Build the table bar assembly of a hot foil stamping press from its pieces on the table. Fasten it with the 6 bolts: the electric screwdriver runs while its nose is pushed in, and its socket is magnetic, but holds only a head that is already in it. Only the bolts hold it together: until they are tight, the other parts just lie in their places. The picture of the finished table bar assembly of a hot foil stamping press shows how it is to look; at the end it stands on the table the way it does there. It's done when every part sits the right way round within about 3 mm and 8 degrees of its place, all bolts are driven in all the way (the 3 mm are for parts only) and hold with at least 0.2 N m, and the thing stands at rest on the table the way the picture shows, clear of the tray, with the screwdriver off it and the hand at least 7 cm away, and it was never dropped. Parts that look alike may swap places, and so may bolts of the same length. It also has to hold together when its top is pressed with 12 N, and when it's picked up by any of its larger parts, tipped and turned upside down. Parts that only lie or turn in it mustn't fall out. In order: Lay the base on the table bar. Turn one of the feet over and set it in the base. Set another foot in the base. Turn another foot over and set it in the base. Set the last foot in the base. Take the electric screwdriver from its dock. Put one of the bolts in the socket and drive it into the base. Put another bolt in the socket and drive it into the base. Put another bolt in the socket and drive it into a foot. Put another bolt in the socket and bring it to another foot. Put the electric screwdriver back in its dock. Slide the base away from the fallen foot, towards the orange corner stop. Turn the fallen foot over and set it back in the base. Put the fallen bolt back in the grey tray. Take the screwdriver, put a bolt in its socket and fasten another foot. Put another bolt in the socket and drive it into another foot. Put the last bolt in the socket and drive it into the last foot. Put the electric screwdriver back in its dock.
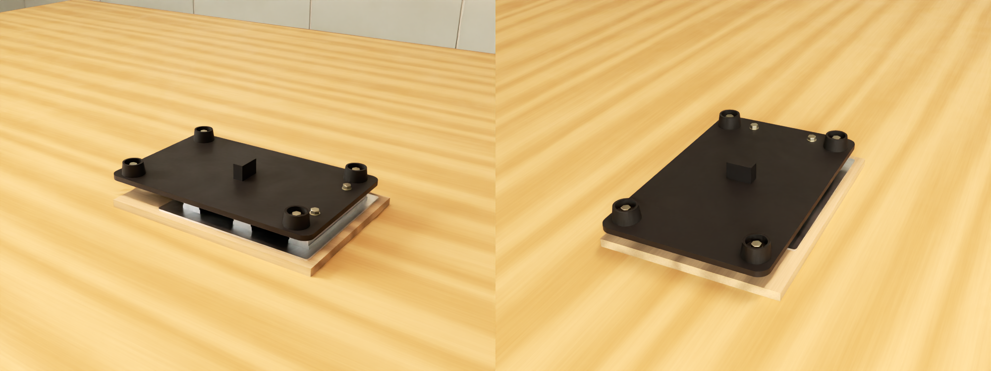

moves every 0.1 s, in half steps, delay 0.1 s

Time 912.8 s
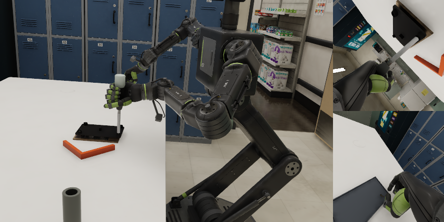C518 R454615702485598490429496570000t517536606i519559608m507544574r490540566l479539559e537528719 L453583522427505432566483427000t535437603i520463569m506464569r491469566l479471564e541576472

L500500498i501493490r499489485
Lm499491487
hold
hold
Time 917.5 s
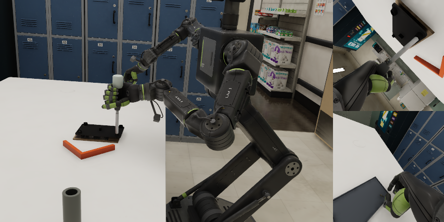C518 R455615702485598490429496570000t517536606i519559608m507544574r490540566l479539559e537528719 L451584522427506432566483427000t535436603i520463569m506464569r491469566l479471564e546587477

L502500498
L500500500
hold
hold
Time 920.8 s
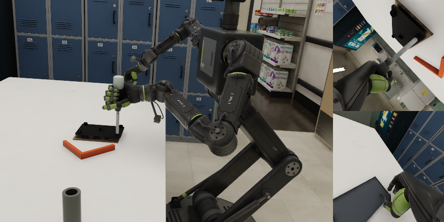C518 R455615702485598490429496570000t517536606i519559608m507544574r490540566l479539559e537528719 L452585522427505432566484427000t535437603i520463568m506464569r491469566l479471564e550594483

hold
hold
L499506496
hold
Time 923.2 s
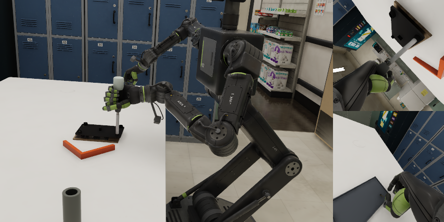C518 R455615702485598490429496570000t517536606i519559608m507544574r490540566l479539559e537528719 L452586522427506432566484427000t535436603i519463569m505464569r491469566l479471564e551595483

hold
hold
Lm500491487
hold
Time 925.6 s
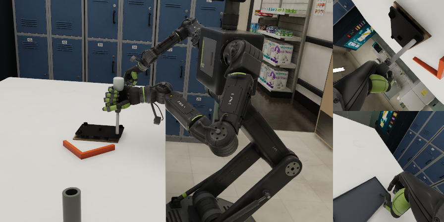C518 R455615702485598490429496570000t517536606i519559608m507544574r490540566l479539559e537528719 L452586522427506432566484427000t535436603i520463569m505464569r490469565l479471564e551595483

L503506495498496502500m500491488r500489486
L501502496496494503500i501493490
L501502494498494500500
L503502495500494500500
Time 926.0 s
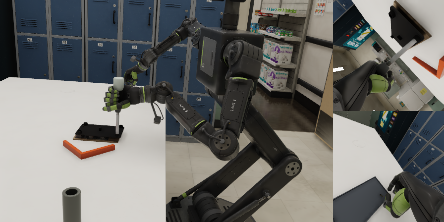C518 R455615702485598490429496570000t517536606i519559608m507544574r490540566l479539559e537528719 L452586522428506430568484429000t535436603i520463569m505464569r491469565l479471564e555605494

L503500495498494500500
L502498498498496500500m501491488
L500494498498498500500i502493490
L502490498
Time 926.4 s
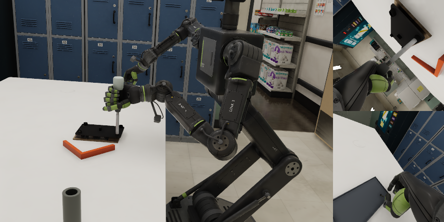C518 R455615702485598490429496570000t517536606i519559608m507544574r490540566l479539559e537528719 L452585521431506428571484431000t535436603i520463569m506464569r491469566l479471564e555605495

L502488498
L502486498
L502484498l498489483
L502488500
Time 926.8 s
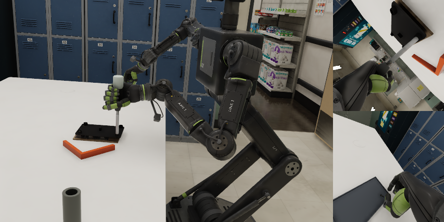C518 R454615702485598490429496570000t517536606i519559608m507544574r490540566l479539559e537528719 L452584521431505427571483432000t535436603i520463569m506464569r491469566l479471564e554605495

Lr499489485
Li501493490m499491488
hold
Ll499488483
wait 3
Li500493490
hold
hold
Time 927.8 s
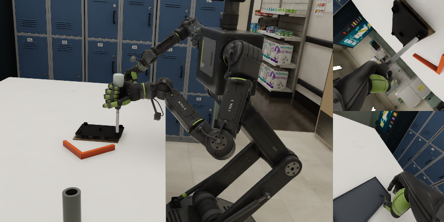C518 R455615702485598490429496570000t517536606i519559608m507544574r490540566l479539559e537528719 L452583521431505428571483431000t535436603i520463569m505464569r491469565l478471564e553605495

hold
hold
hold
Lm500491487
Li501493489
hold
hold
Lr498489485
Lm501491488l500488483
hold
Lr499489485
hold
Li502493490
Ll499489483
Lm500491487
hold
Lr499489485
Li501493490
Lm499491488
hold
hold
Ll499489484
hold
Li500493490
hold
hold
hold
Lm500491488
hold
hold
Li501493489
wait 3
Lr500489485
Lm501491488
hold
Lr499489485
Li502493490
hold
Lm500491488
hold
Li501493490
hold
Lm499491488
R502502498 L502494498
R500516498500504500500 L500480502
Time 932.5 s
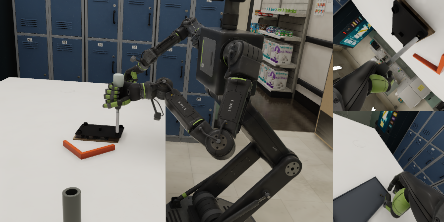C518 R455615702485598490429496570000t517536606i519559608m507544574r490540566l479539559e537528719 L452583521431505428571483431000t535436603i520463568m505464569r491469565l479471564e553605495

R500530498500508500500 L499464508
R498534498500510500500 L497454523502502500500
R498530500500508500500 L495450537502504500500i500493490
R500524500 L494450553502504498500
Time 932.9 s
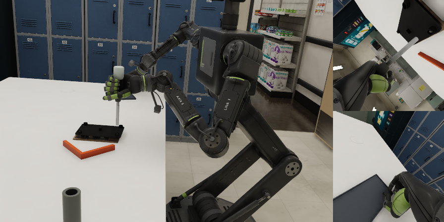C518 R454621702484598491433496574000t517536606i519559608m507544574r490540566l479539559e534532719 L452575525430505428570483431000t535436603i520463568m505464569r491469565l479471564e548604497

R500520498 L495450565502506498500
L494450572502506500500
R502500498 L492450574502508500500e433484552
L490452574502508500500m500491488r498489485e424462531
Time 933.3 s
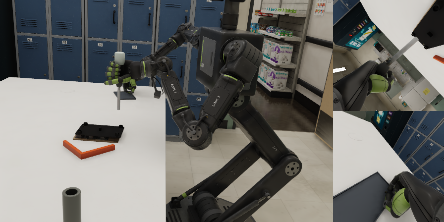C518 R454625702484598491433496574000t517536606i519558608m507544574r490540566l479539559e532535719 L450563542427505432566483427000t535436603i520463568m505464569r491469565l479471564e531602510

L490454572502506500500e420446518
L490458574502506498500i501493490
L491460576502508498500r499489485
R502498500 L493462580502508500500
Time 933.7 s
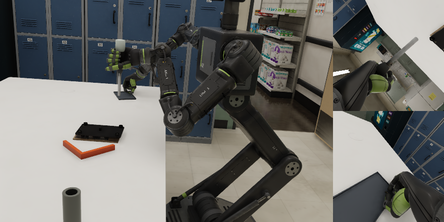C518 R454625702484598491433496574000t517536606i519558608m507544574r490540566l479539559e532535719 L447556557424506435563483424000t535436603i520463569m505464569r490469565l479471564e519594514

L493462580502506500500e456466561
L493464580502506498500e450450548
L493466576502508500500e450440533
Rt500499500 L495474561502506500500m501491488e459444524
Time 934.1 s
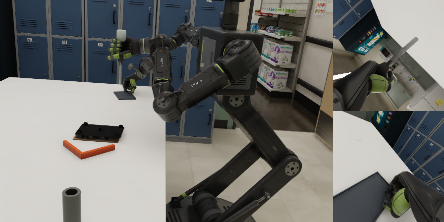C518 R454625702484598491433496574000t517536606i519558608m507544574r490540566l479539559e532535719 L445548575421506439559483421000t535436603i520463568m505464569r491469565l479471564e509586527

Ri499500500 L497480547502504498500e468452519
L499484535502504498500e475458512
L499488522502504500500e482464503
L502492512
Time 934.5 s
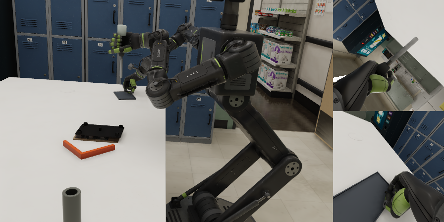C518 R454625702484598491433496574001t517535606i518558608m507544574r490540566l479539559e533535719 L444544586419506442557484419000t535436603i520463568m506464569r491469565l479471564e501573531

L502494502i502493490m500491488
Ri499501500
L504496497502500498500
Lr500489485
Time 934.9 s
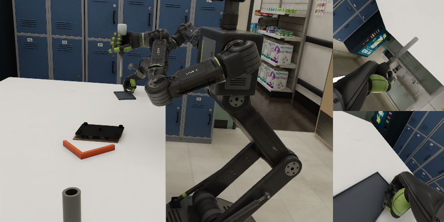C518 R454625702484598491433496574001t517535606i518559608m507544574r490540566l479539559e533535719 L444544586419506442557484419000t535436603i520463568m506464569r491469565l479471564e501572531

Li501493490
hold
R502498498t500500501 Lm499491488r499489485
R501500496
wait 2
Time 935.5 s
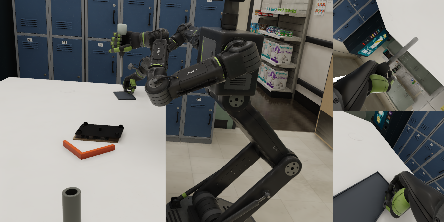C518 R454625702484598491433496574000t517536606i518558608m507544574r490540566l479539559e532535719 L444544586419506442557484419000t535436603i520463568m505464569r491469565l479471564e501572531

hold
Rt500501500i500498500
Rt500501499i500498499m500500499r500500499 Li500493490
Rt501503498i501497498m500500497r500500497l500500498
Rl501500497
Rt500502499m500500497r500500497 Lm500491488
Ri500499500m500500497r500500497l501501497
Rm500500497r500500497
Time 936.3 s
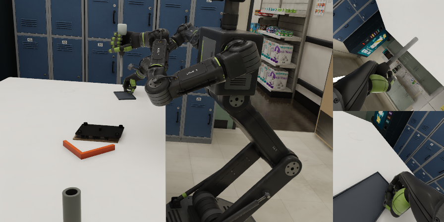C518 R454625702484598491433496574000t518538605i519556606m507544571r490540563l479539557e532535719 L444544586419506442557484419000t535436603i520463569m505464569r491469565l479471564e501572531

Rt500501500m500500497r500500497l500500498 Lr498489485
Ri500499500m500500497r500501498l500501498
Rt500501500m500500497 Li501493490
Rt500501500i500499500r500501499l500501499 Lr499489485
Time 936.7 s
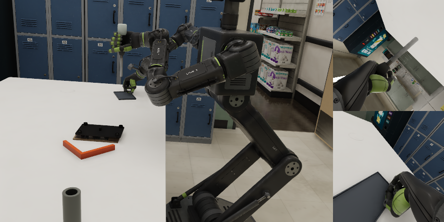C518 R454625702484598491433496574000t518539605i519556606m507544567r490540560l479540554e532535719 L444544586419506442557484419000t535436603i520463569m505464569r491469565l479471564e501572531

R502500498i500499500r500501499
Rt500501500
Ri500499500
Rt500501500
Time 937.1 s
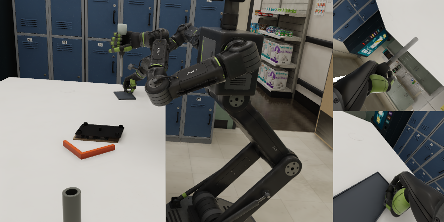C518 R454625702484598491433496574000t518540605i519555606m507544565r490541559l479541553e532536719 L444544586419506442557484419000t535436603i520463568m505464569r491469565l479471564e501572531

Ri500499500 Lm501491488
Rt500501500
R502496500i500498500
R502490500t500502499r500501499
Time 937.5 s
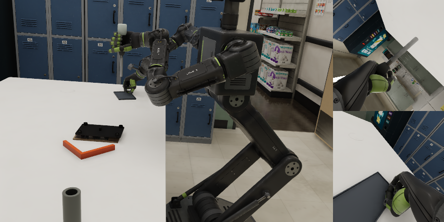C518 R454625702484598491433496574000t518540605i519554606m507544565r490542558l479541553e532535719 L444544586419506442557484419000t535436603i520463568m506464569r491469565l479471564e501572531

R502480498l500500499 Li502493490m500491488
R501472496i500498500m500501499
R499468494
R502506500t500502500
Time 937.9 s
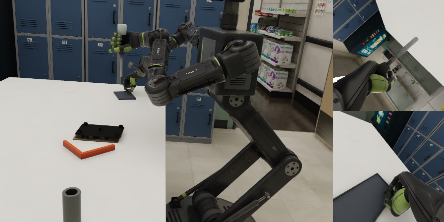C518 R454622701484598491433496574000t518541605i519553607m507544565r490542558l479541552e533534719 L444544586419506442557484419000t535436603i520463568m506464569r491469565l479471564e501572531

Li501493490
Ri500498499
R502496500t500503499 Lr500489485
Lm499491488
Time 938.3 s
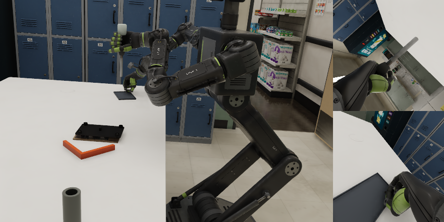C518 R454623702484598491433496574000t518541605i519553607m507545564r490542558l478541552e533534719 L444544586419506442557484419000t535436603i520463568m506464569r491469565l479471564e501572531

R502492498
R496470488 Lr499489485
R488448475
R482458462
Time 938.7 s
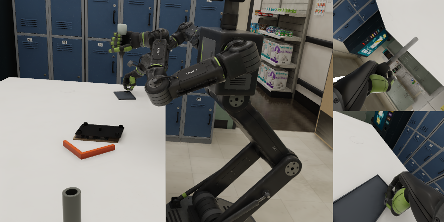C518 R453619700484598491433496574000t518542605i519553607m507545564r490542558l478541552e533534719 L444544586419506442557484419000t535436603i520463568m505464569r491469565l479471564e501572531

R479480452i500497499 Li500493490
R474492445 Lm500491488
R470494446
R472496443
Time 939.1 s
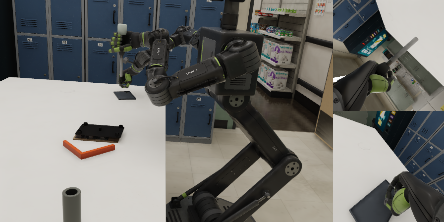C518 R447615689484598491433496574000t518541606i519553607m507545564r490542558l478541552e529539719 L444544586419506442557484419000t535436603i520463568m505464569r491469565l479471564e501572531

R474496443
R476494445
R478492449
R482492460 Li501493490
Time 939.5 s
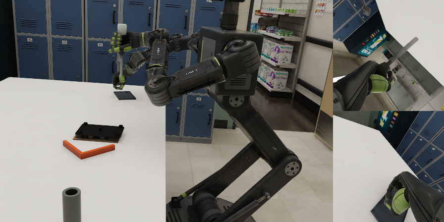C518 R441615678485598491433496574000t518541606i519553607m507545564r490542558l478541552e521550715 L444544586419506442557484419000t535436603i520463568m505464569r491469565l479471564e501572531

R488496471
R495496482
hold
hold
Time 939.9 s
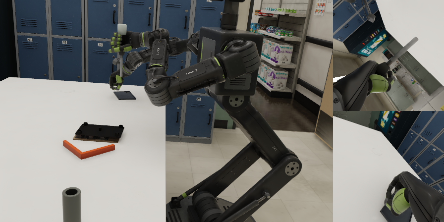C518 R438614673484598491433496574000t518541606i519553607m507545564r490542558l478541552e516556712 L444544586419506442557484419000t535436603i520463568m505464569r491469565l479471564e501572531

R502498500
Lr498489485
hold
hold
Lm501491488r499489485
hold
hold
Lm500491488
Li502493490
hold
hold
hold
Li501493490
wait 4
Lm499491488
hold
hold
Li500493490r500489485l499488485
Lm500491488
hold
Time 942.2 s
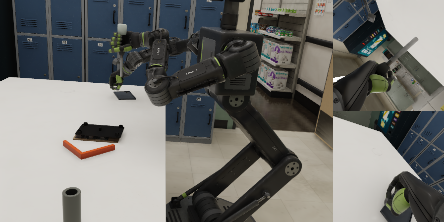C518 R438614673484598491433496574000t518541606i519553607m507545564r490542558l478541552e516556712 L444544586419506442557484419000t535436603i520463568m505464569r491469565l479471564e501572531

hold
Lr499489485
hold
R507498507t501509495i502492495m500499501r500500501l500500501
R515502520t502516490i503485490 Li501493490
R521504535t504520485i504482486r499500500l500501500
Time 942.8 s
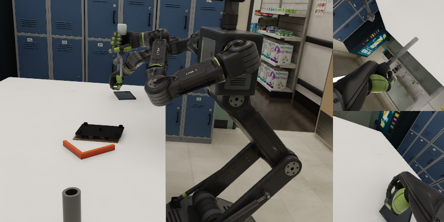C518 R439615674484598491433496574000t518542606i521552607m507544565r490542558l478541553e517555712 L444544586419506442557484419000t535436603i520463569m505464569r491469565l479470564e501572531

R527502545t504520485i503482486m500501499r499500498l500501499 Ll498489484
R529502550m500501498
R532504554r500501498l500500499
R534504556i504481486
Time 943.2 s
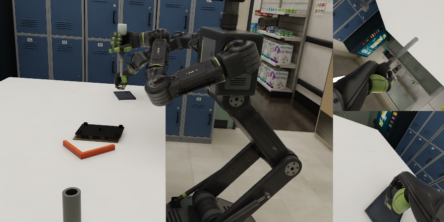C518 R444616684484598491433496574000t517543605i519552607m507545564r490542557l478542552e524547716 L444544586419506442556484419000t535436603i520463569m505464569r491469565l478471564e501572531

R535504558 Ll499489484
R530504554
R527504549t505521484 Lm501491488
R522508537
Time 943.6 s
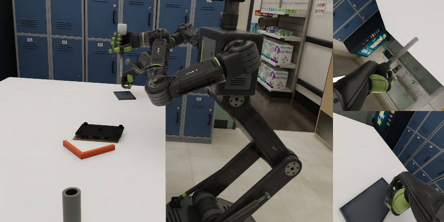C518 R451618697484598491433496574000t517542606i520551607m507545563r490543556l478542551e531536719 L444544586419506442557484419000t535436603i520463569m505464569r491469565l478471564e501572531

R514514524i504481485 Li502493490
R508520513 Lm500491488
R503522506 Ll500489483
R502514500t504518487i503484488m500500501r500500501
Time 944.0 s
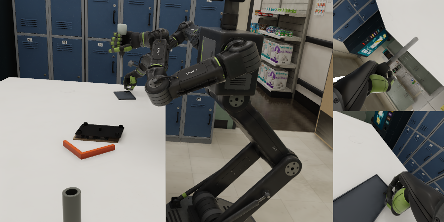C518 R454622702484598491433496574000t517543606i520551607m507545563r490543556l478542551e533533719 L444544586419506442557484419000t535436603i520463568m506464569r491469565l478471564e501572531

R501500496t502507495i501494495m500499505r500498503l501500501
R502484498t501494501i499506500m500498508r500499505l501499504 Li501493490
R502474498t501490502i499510501m500499506r500498507l501498507
R502476498r500499506 Lr498489485
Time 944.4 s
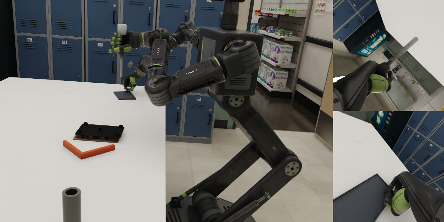C518 R454621702484598491433496574000t518538606i519557607m507543570r490541562l479540555e533532719 L444544586419506442557484419000t535436603i520463568m506464569r491469565l479471564e501572531

Rt500495500m499500502r500499504l500499504
Rm499500504
Rr500500501
Li500493490
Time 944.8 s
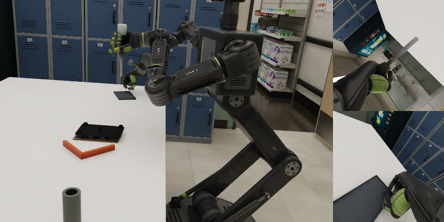C518 R454620701484598491433496574004t518533606i518562608m506543574r490540565l478539559e534532719 L444544586419506442557484419000t535436603i520463568m506464569r491469565l479471564e501572531

Lm499491488
R502494498t500501500i500499500
R500486498502492498500 Lr499489485
R498476498503484495500
R495468497503476495500t500503499i500497499m500500498r500500499l500500499 Lm500491488
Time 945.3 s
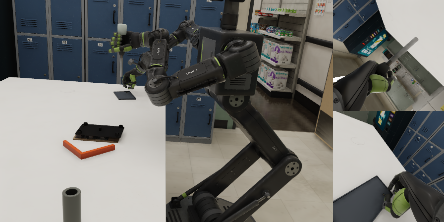C518 R453617701487599492429496570003t518534606i518561608m506543575r490541566l478539559e535530719 L444544586419506442557484419000t535436603i520463569m505464569r491469565l479471564e501572531

R495464497505468495500t500505497i500495497m500500497r500500497l501500497
R493458497507462493500t501508496i501492496m500500497
R493454493507458493500t501505498i501495498m500500497r500500497l501501497e516476500 Li501493490r500489486
R493452493507458493500t501504499i501496499m500500497r500500497l501500498
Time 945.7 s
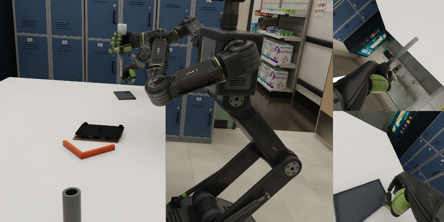C518 R452610701493600493414497551000t518540603i519555605m506543571r490540563l479539557e537525719 L444544586419506442557484419000t535436603i520463569m505464569r491469565l479471564e501572531

R495452497509460495500t499495503i499504503m500500502r500500502l500500503
R495460497509464495500t499494503m500501505r500501503
R495464497508470497500i499504502r500501503 Ll499489484
R497472496506476497500r500500502
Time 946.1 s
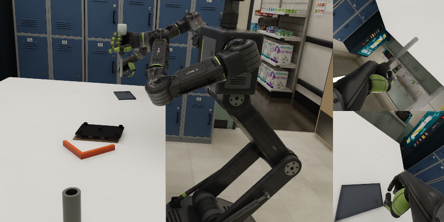C518 R450600700499600498403499522000t518536606i518558608m506544574r490541565l479539559e540519718 L444544586419506442557484419000t535436603i520463568m505464569r491469565l479471564e501572531

R497478496504482497500
Rr500499501 Lm501491488
hold
Li502493489r499489485
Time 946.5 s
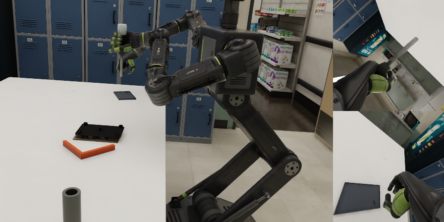C518 R449598700500600500401500514001t517535606i518559608m506544574r490540566l479539559e540518718 L444544586419506442557484419000t535436603i520463568m506464569r491469565l479471564e501572531

hold
Lm500491488
hold
Li501493490
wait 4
Lm499491488
Lr498489486
hold
Li500493490
hold
hold
Lm500491488
R502500500500502502500
R506508501496510503500 Li501493490r499489485
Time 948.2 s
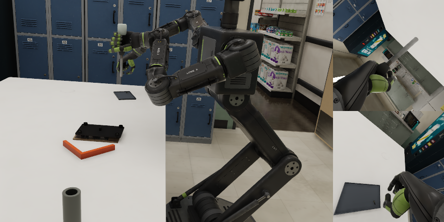C518 R449598700500600500401500515001t517535606i518559608m506544574r490540566l479539559e540518718 L444544586419506442557484419000t535436603i520463568m505464569r490469565l478471564e501572531

R510518503494520503500
R513526504492530503500
R513532506491536505500
R515538508491542507500 Lr500489486
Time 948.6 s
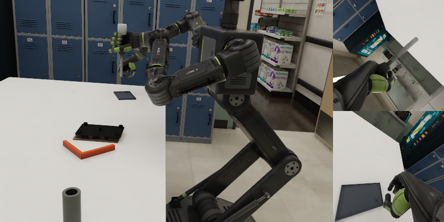C518 R451603701497600495405499532001t517535606i518559608m506544574r490540566l479539559e540519718 L444544586419506442557484419000t535436603i520463568m505464569r491469565l478471564e501572531

R517540508491544509500 Lm501491488
R515536506491540509500
R512530502493532507500
R510522503495524505500
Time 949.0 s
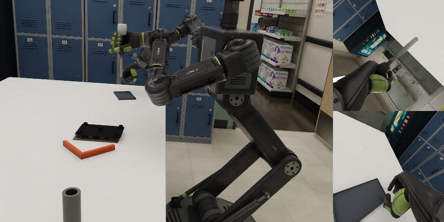C518 R454612702489599490419497559001t517535606i518559608m506544574r490540566l479539559e539524719 L444544586419506442556484419000t535436603i520463568m506464569r491469565l478471564e501572531

R508514503497518505500
Lm500491488
hold
Li502493490
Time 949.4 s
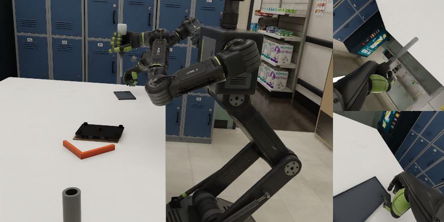C518 R455615703485598490426496567001t517535606i518559608m506544574r490540566l479539559e538527720 L444544586419506442557484419000t535436603i520463568m506464569r491469565l478471564e501572531

hold
Lr499489485
Li501493490
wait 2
Lm499491488
Ll499488484
R502500498
R499512496
R497526494500496500500 Lr498489486
R495532495
